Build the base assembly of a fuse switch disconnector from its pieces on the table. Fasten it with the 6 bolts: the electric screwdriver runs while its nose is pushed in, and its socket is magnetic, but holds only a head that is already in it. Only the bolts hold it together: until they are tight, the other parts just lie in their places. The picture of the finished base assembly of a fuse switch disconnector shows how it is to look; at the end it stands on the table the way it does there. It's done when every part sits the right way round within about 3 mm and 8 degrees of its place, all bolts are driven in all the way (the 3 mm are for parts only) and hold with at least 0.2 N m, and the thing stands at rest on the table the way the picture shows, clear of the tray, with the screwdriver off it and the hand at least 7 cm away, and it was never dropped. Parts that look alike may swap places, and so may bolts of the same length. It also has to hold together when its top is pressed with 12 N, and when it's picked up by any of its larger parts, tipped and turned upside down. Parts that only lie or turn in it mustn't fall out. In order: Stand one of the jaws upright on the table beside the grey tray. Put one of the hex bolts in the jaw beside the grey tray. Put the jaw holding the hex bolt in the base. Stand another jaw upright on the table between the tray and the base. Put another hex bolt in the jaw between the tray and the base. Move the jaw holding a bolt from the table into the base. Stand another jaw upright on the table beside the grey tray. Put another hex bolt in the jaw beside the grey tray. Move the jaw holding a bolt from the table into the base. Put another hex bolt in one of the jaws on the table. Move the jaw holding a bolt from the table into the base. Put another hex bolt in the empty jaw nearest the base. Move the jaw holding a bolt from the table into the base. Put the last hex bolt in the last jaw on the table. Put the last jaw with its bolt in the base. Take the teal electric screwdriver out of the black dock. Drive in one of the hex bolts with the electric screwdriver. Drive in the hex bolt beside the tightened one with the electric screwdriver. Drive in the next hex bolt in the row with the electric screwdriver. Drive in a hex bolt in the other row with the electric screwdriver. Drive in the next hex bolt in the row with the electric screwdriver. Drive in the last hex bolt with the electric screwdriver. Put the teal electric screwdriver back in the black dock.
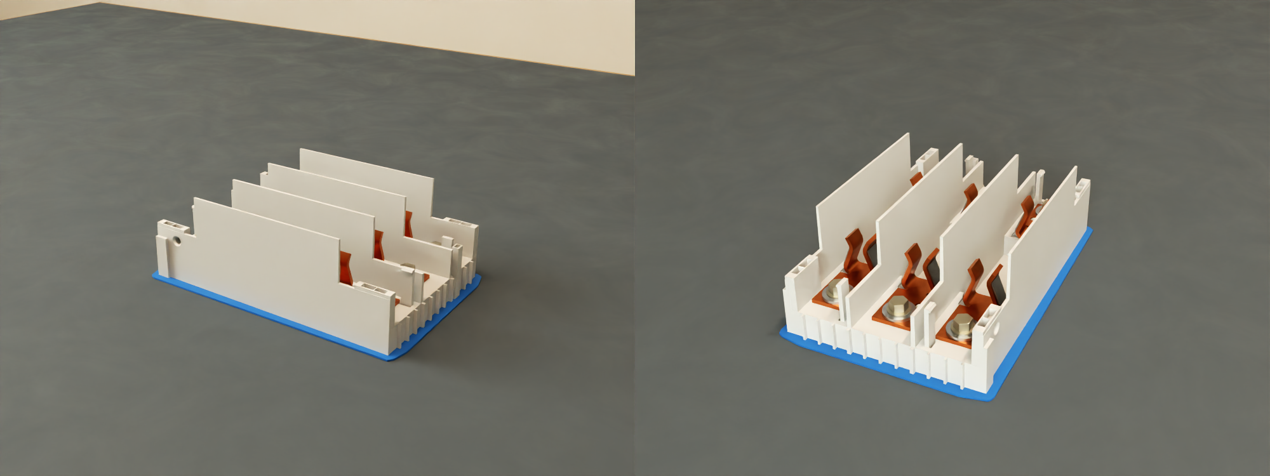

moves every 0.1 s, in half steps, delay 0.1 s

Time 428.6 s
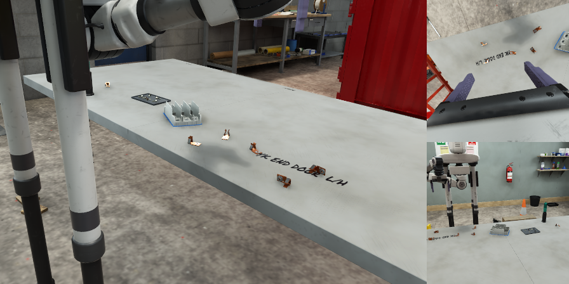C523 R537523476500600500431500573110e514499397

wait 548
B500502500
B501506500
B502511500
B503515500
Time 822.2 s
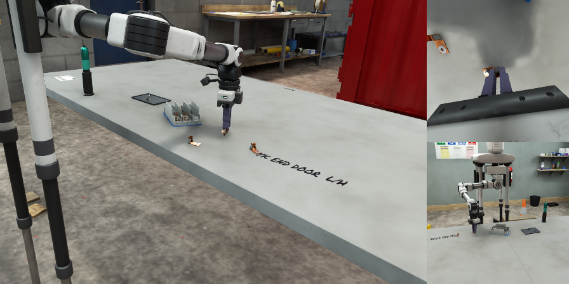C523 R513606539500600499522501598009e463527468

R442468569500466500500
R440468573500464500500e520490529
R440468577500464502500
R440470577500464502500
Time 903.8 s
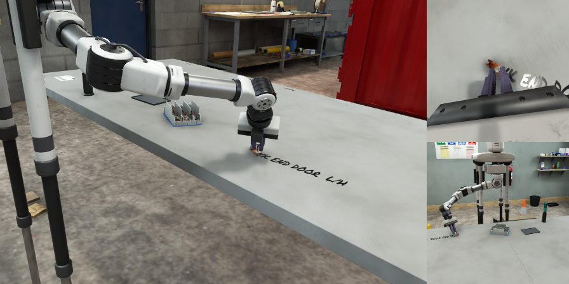C523 R536611503510585552597502477010e444545451

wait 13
R502504500
R502506502
R502508502
R500508502502500500500
R500506502506500498500
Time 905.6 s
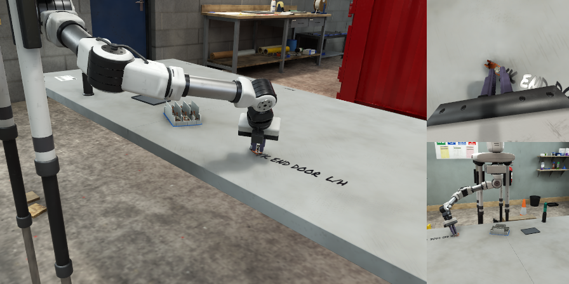C523 R537612503510584553597502477010e444546452

R502504504512502495500
R502506502518502493500
R500506500522500493500
R500504500516500495500
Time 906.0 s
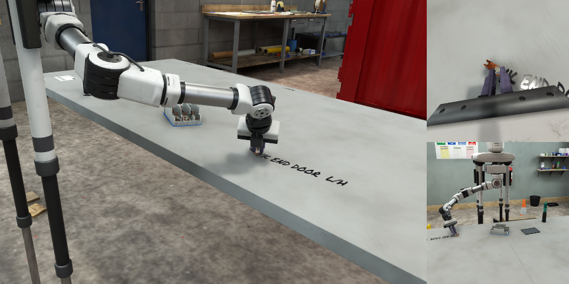C523 R537613503514578562597501477010e441551451

hold
hold
hold
hold
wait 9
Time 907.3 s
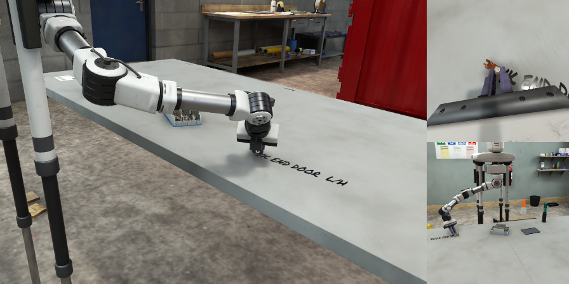C523 R537613503515576564597501477010e441552451

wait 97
R500500500500500500514
R500500500500500500507
hold
hold
hold
R498496496
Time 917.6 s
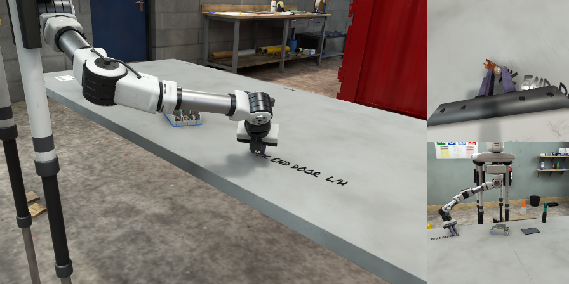C523 R537613503515576564597501477017e441552451

R498490494500500500496
R498482492496504500500
R498480496490510503500
R496484500482518505500
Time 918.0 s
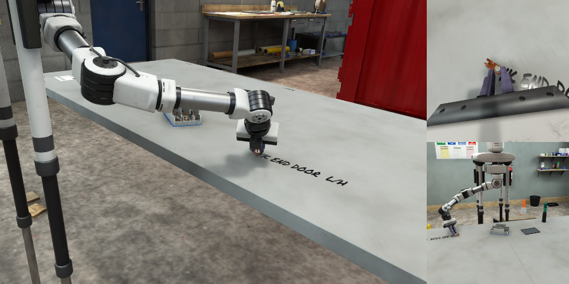C523 R536611502516577562597500475013e439550449

R496488506478524507500
R496490508476528509500
R498492508477530511500
R498494508477530511500
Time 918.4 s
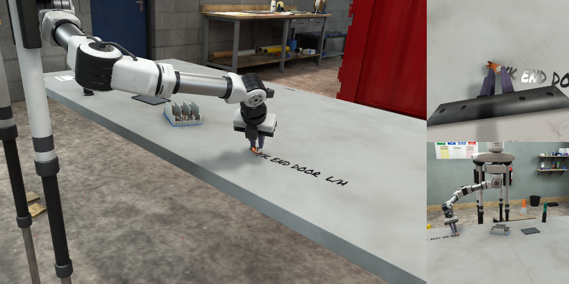C523 R536608503521586546591501458013e440539447

R499492510477530513500
R497492512477530515500
R497492512477530517500
R497494510479530517500
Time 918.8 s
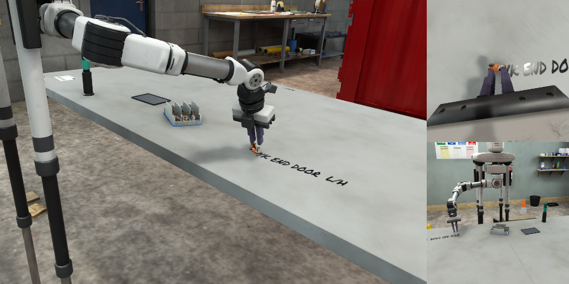C523 R535607505520594527580500440013e447528450

R497494510479530519500
R497492510481530521500
R497492510483528521500
R496496508485526521500
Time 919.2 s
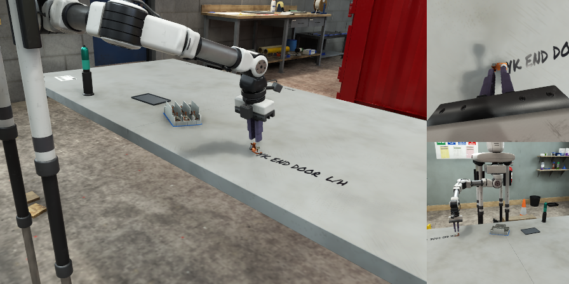C523 R535605507510599510565501424013e455521458

R496500508489522519500
R498506506495516514500
R500508504498508508500
R500506500500504504500
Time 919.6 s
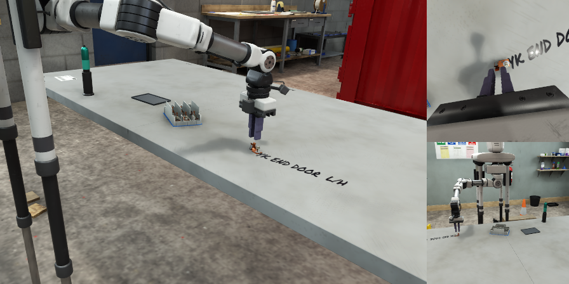C523 R534606509500600503554503416013e460520464

hold
hold
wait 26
R500502502
R500502502498498500500
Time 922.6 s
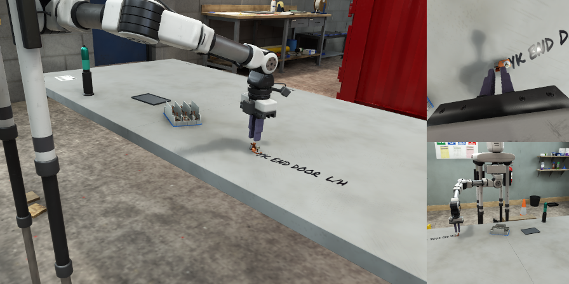C523 R534606509499600503553503415013e460521464

R500506502496498498500
R498510502494496498500
R498518502
R500524502498498498500
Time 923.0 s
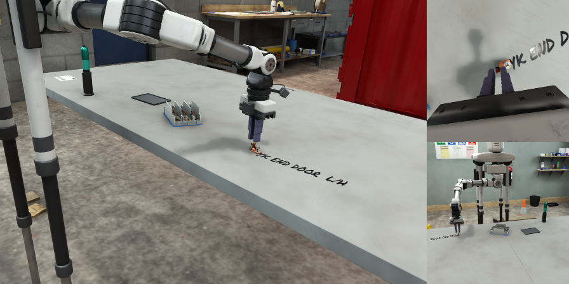C523 R534608509499600500555500416013e461521465

R500526500
R498520500
R498512500
R500506500
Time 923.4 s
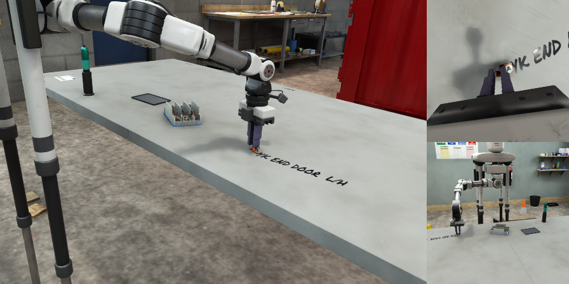C523 R534612509500600500555499416013e461523465

hold
hold
R500500500500500500486
hold
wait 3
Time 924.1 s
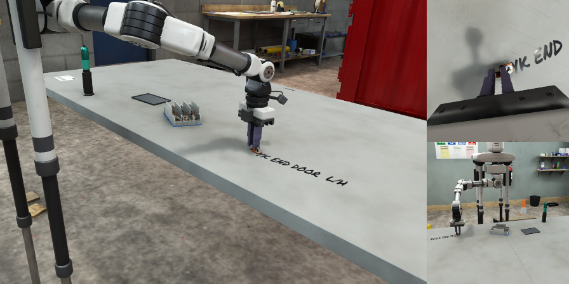C523 R534613509500600500555499416010e461523465

hold
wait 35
R498494498
R498484498
R496464502500496500500
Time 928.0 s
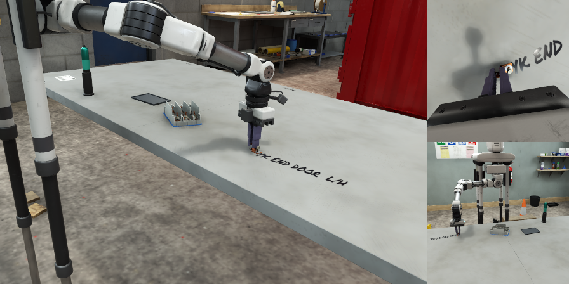C523 R534612509500600499555499416009e461522465

R494448508500490502500
R489432519500480502500
R484428529500472500500e494466494
R480436535500466500500
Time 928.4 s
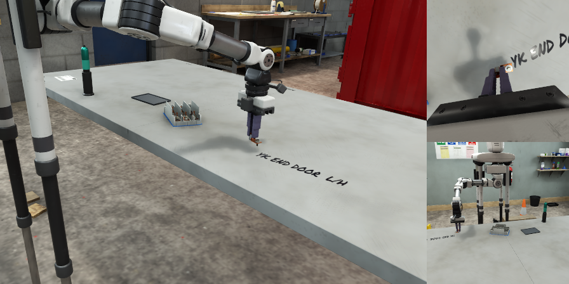C523 R532601512500600500563500422009e460515464

R478452537500462500500
R476474539500460502500
R476488539500460502500
R474498537500462500500
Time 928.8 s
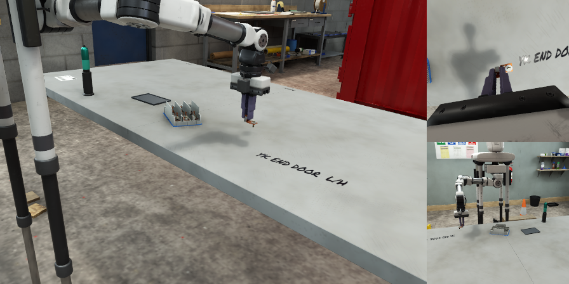C523 R527592519500600499581500442009e460512464

R472500538500462500500
R474500537500462500500
R476500537500462500500
R474500535500462500500
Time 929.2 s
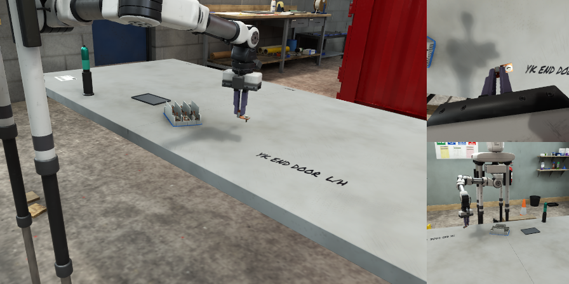C523 R522592527500600499594500466009e460511465

R472500536500460500500
R474500535500460500500
R478500537500462502500
R476500537500462502500
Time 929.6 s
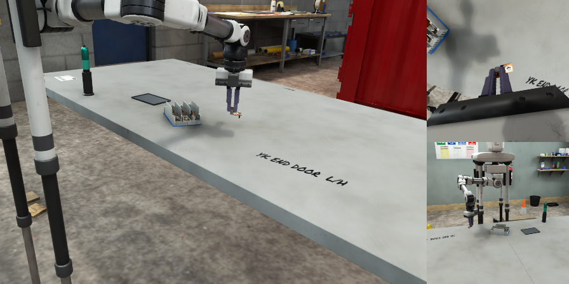C523 R516592534500600499600499494009e462511467

R476500537500462500500
R476498535500462500500
R476498535500462500500
R474500537500460500500
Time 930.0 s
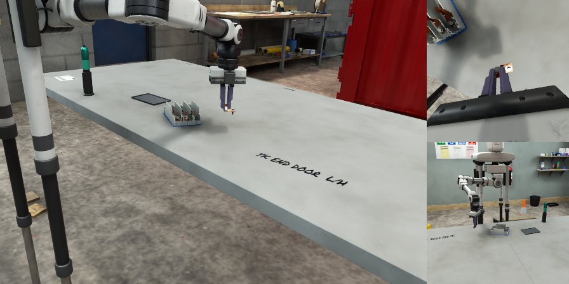C523 R512592542500600499598500521009e463511470

R474502537500460500500
R476500537500462500500
R474500535500462500500
R474500535500462500500
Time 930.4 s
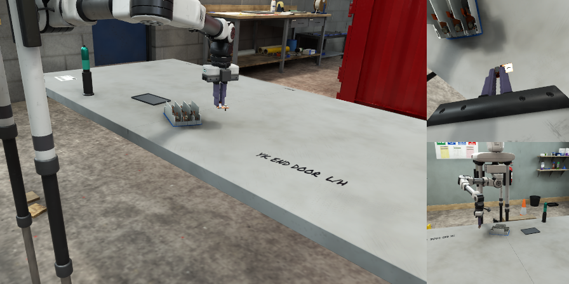C523 R507592549501600499588500547009e466511473

R474502535500462500500
R476502537502460502500
R476502535500460502500
R476500535500462500500
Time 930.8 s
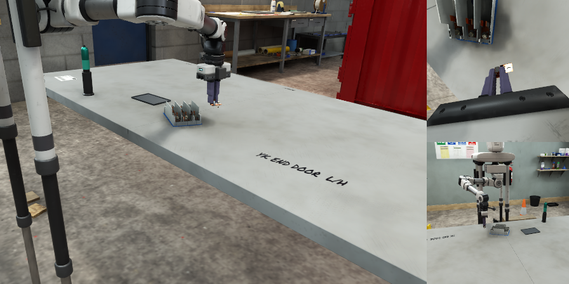C523 R501592557500600500572500570009e468512477

R474498539500462500500
R474498541500462500500
R474496541500460500500
R476496537500460500500
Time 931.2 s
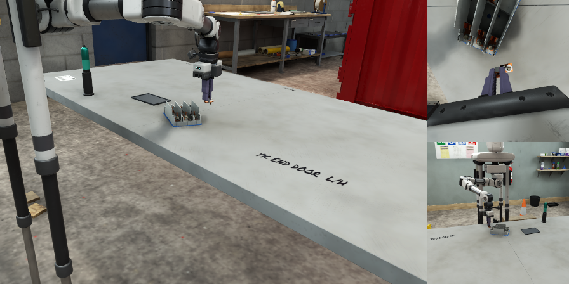C523 R496592565501600499550500587009e470512482

R476498535502462500500
R476498535502462500500
R476498537500462500500
R476500537500462500500
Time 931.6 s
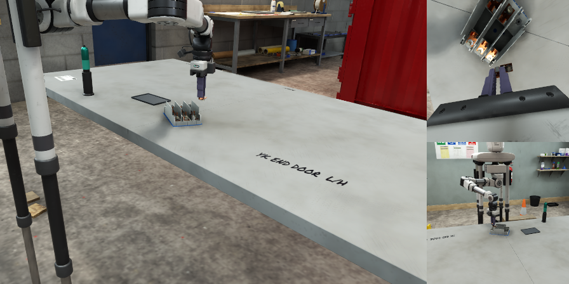C523 R491592572501600500524500597009e473512487

R474502537500462500500
R474502537500460500500
R474500537500460500500
R474500537500462500500
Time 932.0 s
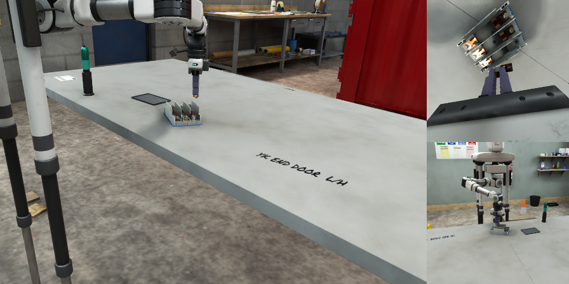C523 R486592580501600500496500600009e475513494

R476502535500464500500
R480510529500468500500
R485522521500476500500e507522520
R489536513500486500500
